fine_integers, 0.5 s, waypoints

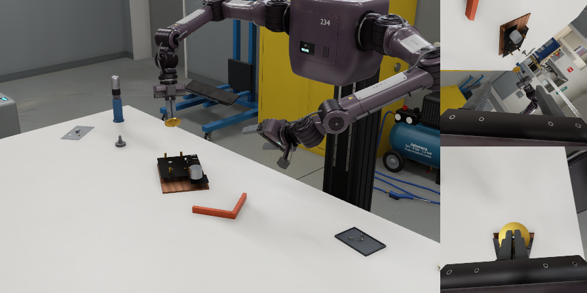R 427 -410 130, 15 29 -95, -90 43 -1, 3. L 482 78 211, 0 -93 -38, 70 -27 66, 79. Base. Camera 1552 1134 842, -61 -69 -40, -75 66 -1
42667,-40996,12952,-15160,24050,2368,288,48174,7792,21135,18445,7553,-5125,7886,0,0,0

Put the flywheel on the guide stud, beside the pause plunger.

44830,-24609,15176,-17117,17195,2777,1,48104,6430,18613,15330,4070,-4171,7886,-1,0,1
